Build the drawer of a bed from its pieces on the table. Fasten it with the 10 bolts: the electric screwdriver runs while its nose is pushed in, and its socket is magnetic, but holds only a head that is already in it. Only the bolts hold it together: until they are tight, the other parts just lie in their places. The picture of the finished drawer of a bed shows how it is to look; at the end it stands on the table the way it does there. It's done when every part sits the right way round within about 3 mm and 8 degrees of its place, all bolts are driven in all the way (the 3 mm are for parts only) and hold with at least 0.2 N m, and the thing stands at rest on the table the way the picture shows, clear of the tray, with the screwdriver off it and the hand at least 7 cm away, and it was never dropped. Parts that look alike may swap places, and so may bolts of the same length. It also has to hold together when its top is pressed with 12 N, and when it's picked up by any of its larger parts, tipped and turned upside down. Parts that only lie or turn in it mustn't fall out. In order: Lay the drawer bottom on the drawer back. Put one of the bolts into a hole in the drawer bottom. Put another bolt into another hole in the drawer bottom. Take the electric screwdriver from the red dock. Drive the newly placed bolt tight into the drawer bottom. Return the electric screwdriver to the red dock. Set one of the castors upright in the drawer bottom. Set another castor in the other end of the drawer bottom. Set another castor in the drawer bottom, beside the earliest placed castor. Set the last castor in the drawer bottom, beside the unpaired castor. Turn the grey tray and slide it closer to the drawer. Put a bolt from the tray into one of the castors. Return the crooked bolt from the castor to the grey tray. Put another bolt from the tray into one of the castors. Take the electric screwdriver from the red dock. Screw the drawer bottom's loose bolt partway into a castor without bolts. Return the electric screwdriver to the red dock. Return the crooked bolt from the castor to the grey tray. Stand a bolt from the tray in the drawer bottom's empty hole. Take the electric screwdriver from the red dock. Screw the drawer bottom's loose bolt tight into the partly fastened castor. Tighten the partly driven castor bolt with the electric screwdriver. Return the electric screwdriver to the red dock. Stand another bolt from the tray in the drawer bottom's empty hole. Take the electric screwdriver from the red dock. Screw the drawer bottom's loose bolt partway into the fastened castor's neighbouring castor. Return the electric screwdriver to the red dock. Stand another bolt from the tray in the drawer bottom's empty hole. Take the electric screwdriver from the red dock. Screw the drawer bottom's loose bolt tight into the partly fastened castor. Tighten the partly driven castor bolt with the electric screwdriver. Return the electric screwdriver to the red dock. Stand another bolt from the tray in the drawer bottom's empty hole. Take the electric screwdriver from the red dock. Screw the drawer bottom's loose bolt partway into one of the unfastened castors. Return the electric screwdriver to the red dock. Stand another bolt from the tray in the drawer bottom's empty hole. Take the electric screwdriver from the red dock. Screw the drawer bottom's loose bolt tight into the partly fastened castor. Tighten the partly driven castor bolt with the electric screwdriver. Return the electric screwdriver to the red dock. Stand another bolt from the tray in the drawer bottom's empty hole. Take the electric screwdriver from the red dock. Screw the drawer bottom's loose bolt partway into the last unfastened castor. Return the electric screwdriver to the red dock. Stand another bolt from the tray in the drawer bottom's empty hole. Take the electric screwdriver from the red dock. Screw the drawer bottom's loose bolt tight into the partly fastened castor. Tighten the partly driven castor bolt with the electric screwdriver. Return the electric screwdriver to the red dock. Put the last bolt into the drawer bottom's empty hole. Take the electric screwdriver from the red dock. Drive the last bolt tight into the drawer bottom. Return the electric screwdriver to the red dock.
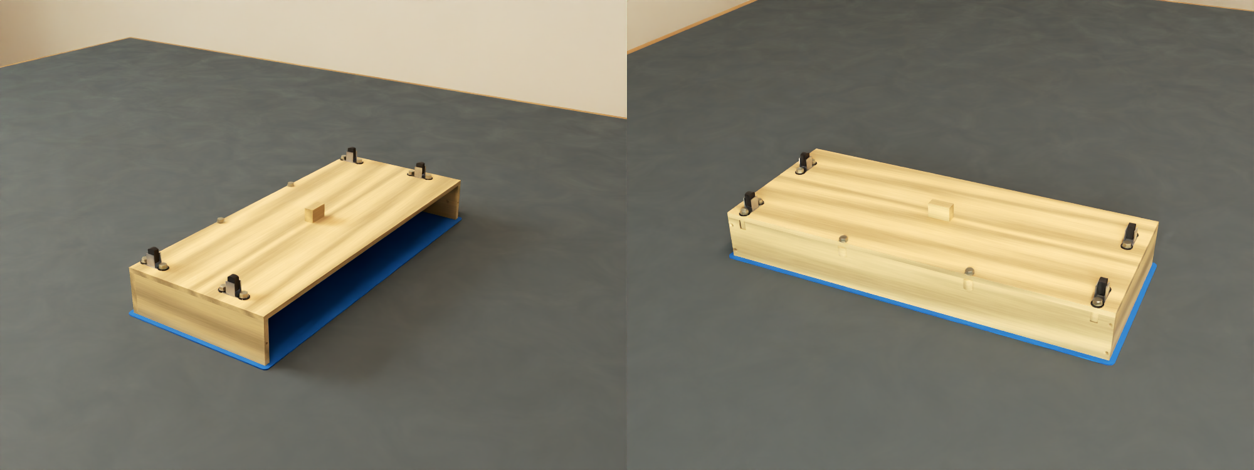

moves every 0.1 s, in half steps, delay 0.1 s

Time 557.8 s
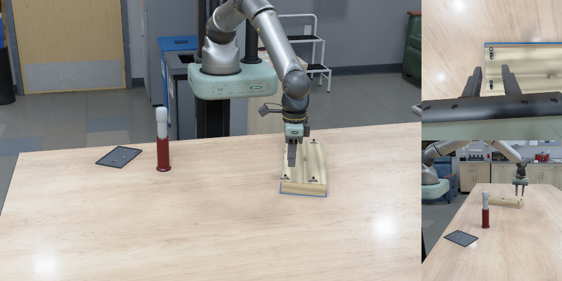C523 R555675606499600501511500599032e527568677

R500520500
R500506500499500498500
hold
hold
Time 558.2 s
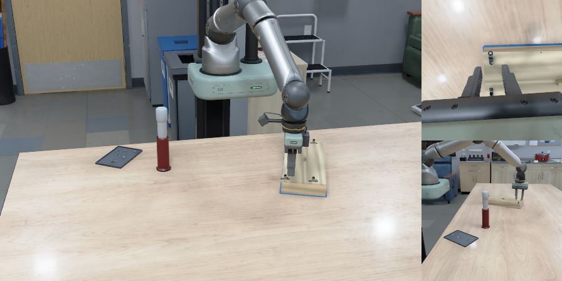C523 R555678606500600500511500599032e527569677

hold
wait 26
R500502500500500500488
R500512503
R500520503
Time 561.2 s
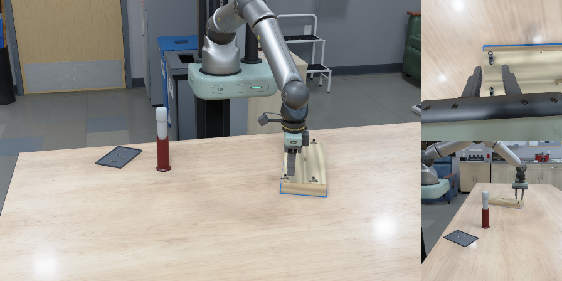C523 R555679606500600500511500599020e527569676

R500520503
R501516502
R501514502
R502510499
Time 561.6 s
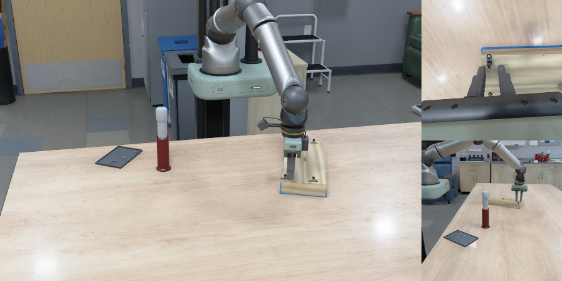C523 R555683607500600500511500599020e528571676

hold
R500502500
hold
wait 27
R500500500500500500494
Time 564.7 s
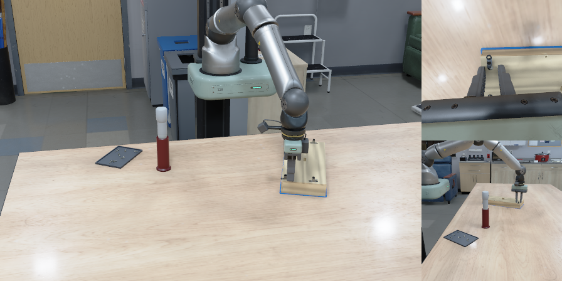C523 R555684607500600500511500599020e528572675

hold
hold
hold
R500500500500500500496
hold
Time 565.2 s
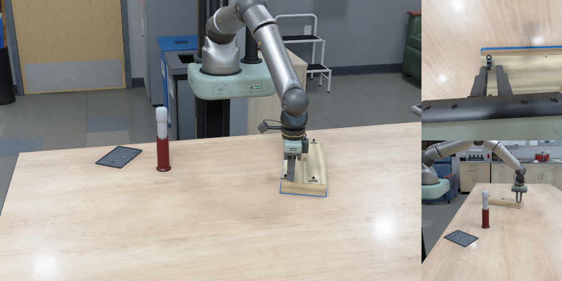C523 R555684607500600500511500599010e528572675

R500500500500500500490
hold
hold
hold
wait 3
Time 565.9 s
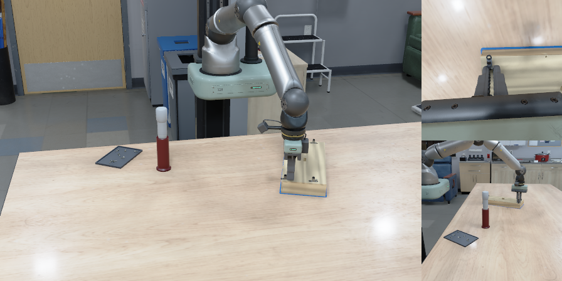C523 R555684607500600500511500599005e528572675

hold
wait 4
R500498500501500502500
R500498500501500504500
R500500500501500507500
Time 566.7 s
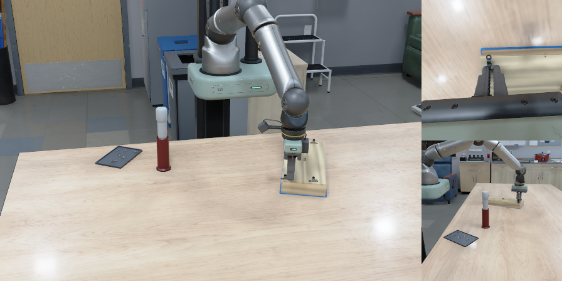C523 R555684607498600500511500599005e529572676

R500500500500500510500
R500500500502500512500
R503500500501500514500
R502498499501500517500
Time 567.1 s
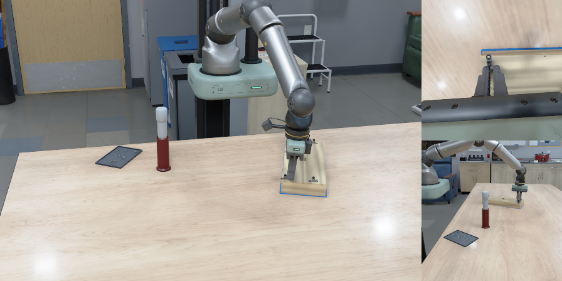C523 R555684607489599501511500599005e534574676

R502498499502500519500
R502498499502500519500
R500498500502500519500
R500498500503500516500
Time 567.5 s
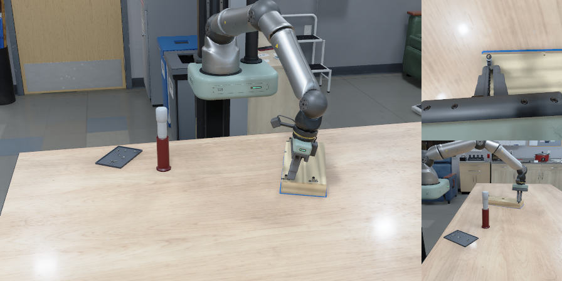C523 R555683607477597503511500599005e539578677

R503500500501500514500
R500500500500500513500
R500498500500500510500
R498496501501500507500
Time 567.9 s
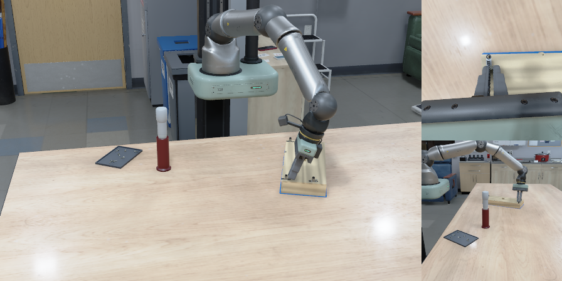C523 R555683607467594504511500599005e545583678

R498496501502500506500
R501494502501500504500
R503492500
R501488502
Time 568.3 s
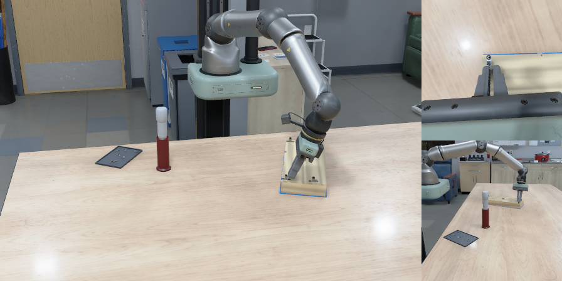C523 R555681607464593504511500599005e546583678

R498486501
R500486500
R501486502
R501492502
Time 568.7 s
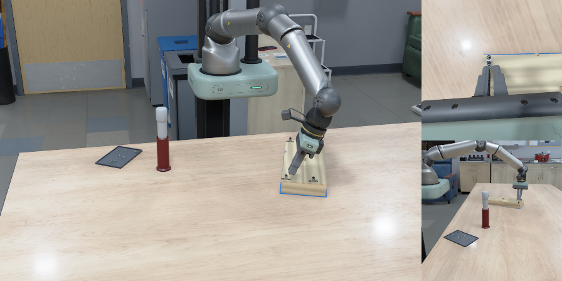C523 R555678607464593504511500599005e546581679

hold
hold
hold
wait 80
R500486500
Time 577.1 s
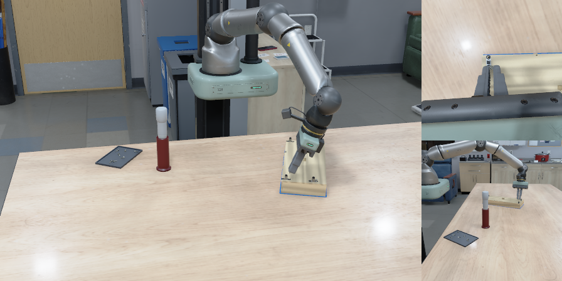C523 R555678607464593504511500599006e546581679

R500464500
R500442500500500497500
R498424501501500494500
R493414504499500493500e471434516
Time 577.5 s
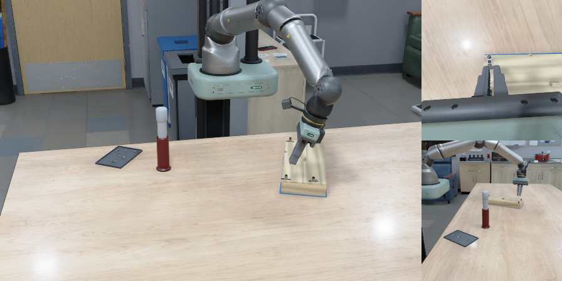C523 R555666607466594504511500599006e544572681

R487408506498500488500
R475408510499502486500
R462410516499502483500
R447420520499500483500
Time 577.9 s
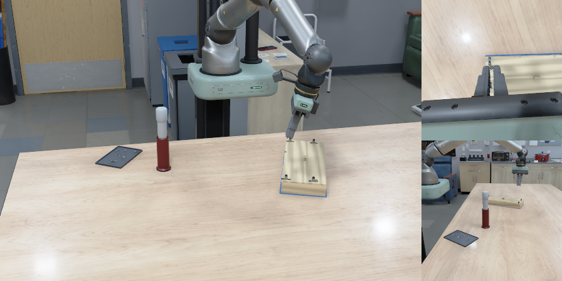C523 R550646610476597503512500599006e534554686

R437432524499502483500
R426450527499502483500
R416468530499500483500
R411482534499500483500
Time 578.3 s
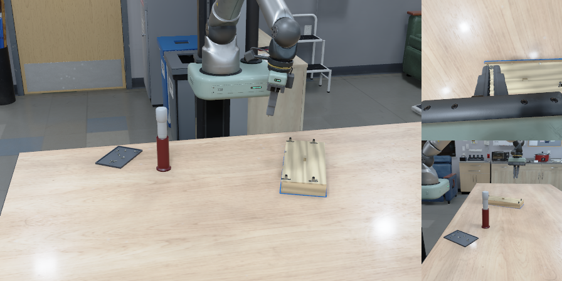C523 R534635616489599501512500599006e520539695

R411490537499502483500
R411494540499502483500
R412498541498502481500
R415500542498502481500
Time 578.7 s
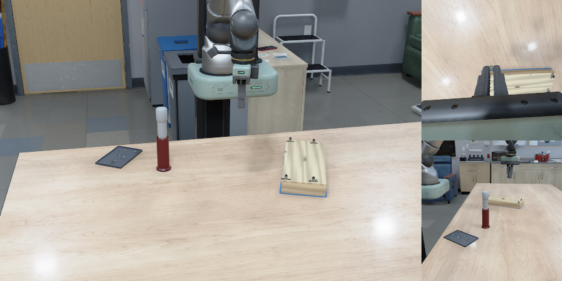C523 R514633624502600500513500599006e506531703

R412500541497500484500e434480533
R410500538497500484500
R407498535498502481500
R410498535499502483500
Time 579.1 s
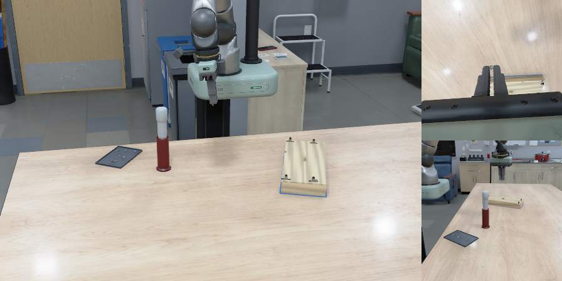C523 R494633632516599497514500599006e492527710

R411500537499500483500
R411500537499500483500
R410498538499502483500
R411498540496502483500
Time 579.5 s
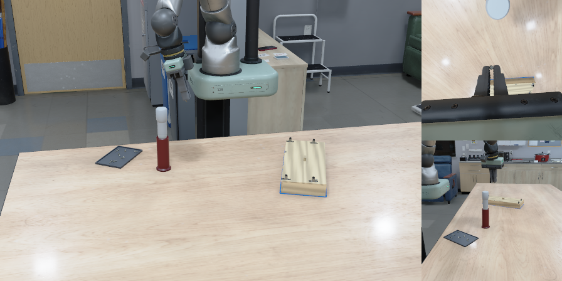C523 R474633640528596496515500599006e481527715

R411498543496500483500
R410500538499500483500
R410500535499502483500
R407500535496502483500
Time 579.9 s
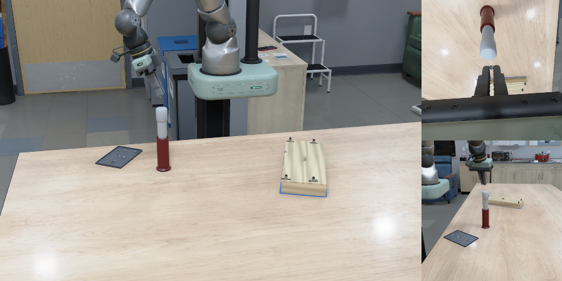C523 R454633649541591494515500599006e468530718

R407502538496502483500e432530515
R411512537499502483500
R416524536499500483500
R421540534496500483500
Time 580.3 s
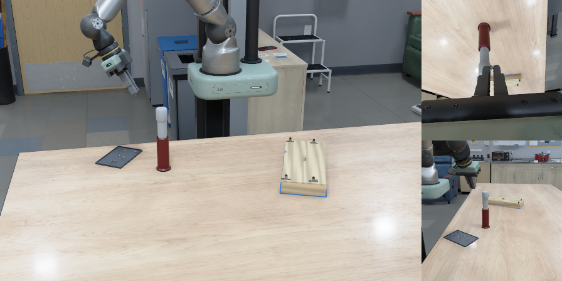C523 R437634656551586492516500599006e457535720

R427556531496502483500
R439570527497502484500
R454580520497500484500
R470590511496500483500
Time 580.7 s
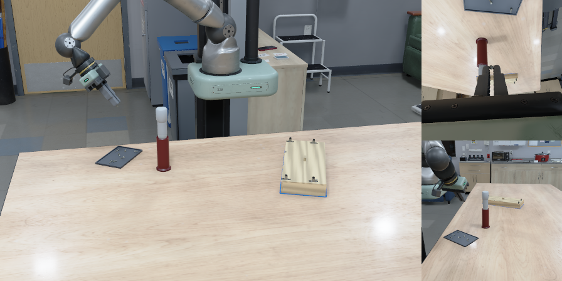C523 R421649663563577489517500599006e439554720

R482596507496502483500
R491596502497502487500
R496594501498502491500
R498586501499502493500
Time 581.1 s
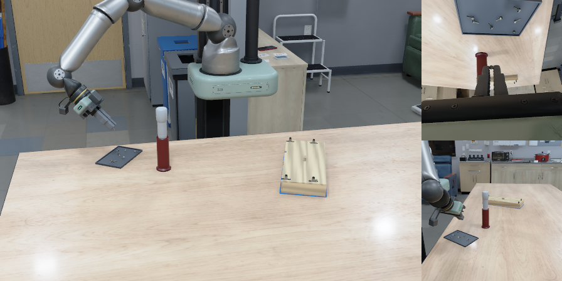C523 R418671663571569487517500598006e429573717

R497574500499500496500e477566498
R499558498499500498500
R498544501
R500526500
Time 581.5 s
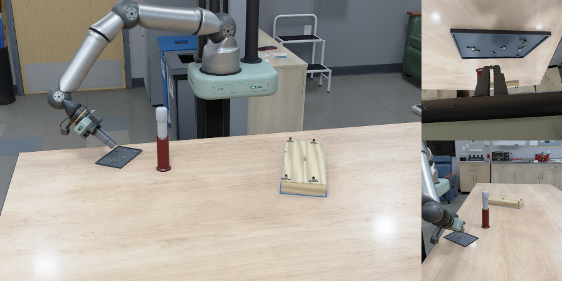C523 R418684664573567487518500598006e426585717

hold
R500502500
hold
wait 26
R500504500
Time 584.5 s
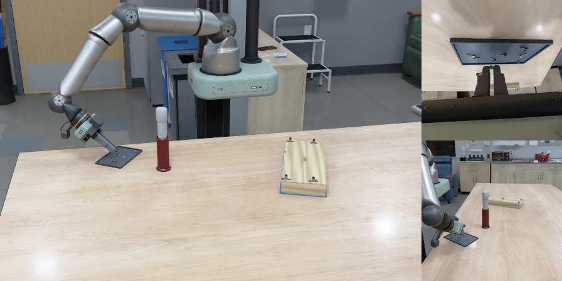C523 R418685664573567487518500598006e426586716

R500516500
R500524500
R500522500
R500518503
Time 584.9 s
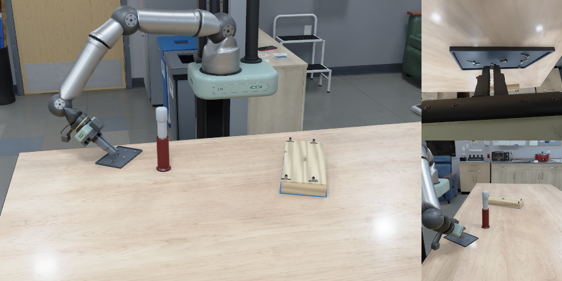C523 R418689664573567487518500598006e425590716

R501512502
R500506500
hold
hold
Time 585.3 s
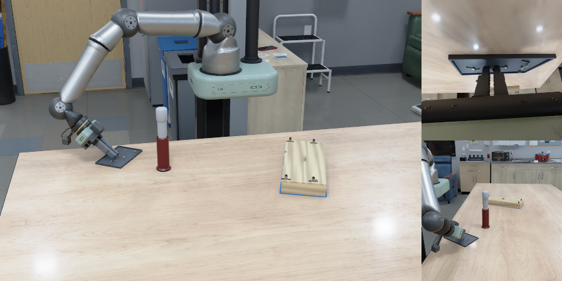C523 R418691664573567487518500598006e425591716

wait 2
R500502500500500500515
R500502500500500500506
R500500500
hold
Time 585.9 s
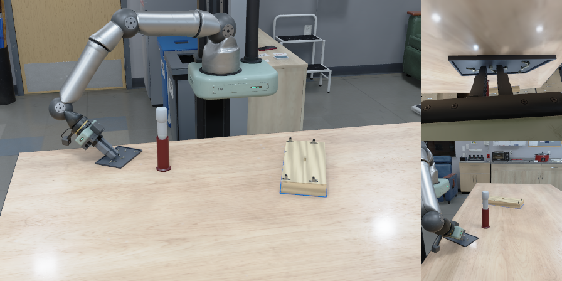C523 R418691664573567487518500598012e425591716

hold
R500496500
R500490500
R500484500
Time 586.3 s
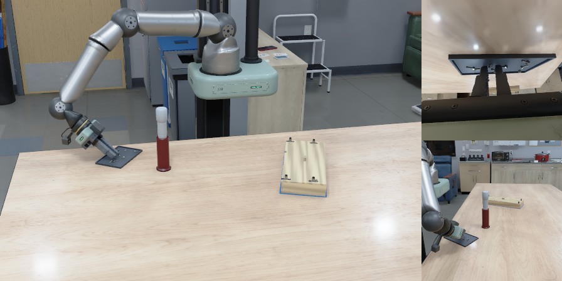C523 R418690664573567487518500598012e425590716

R500482500500500500514
R500482500
R502484499
R502488499
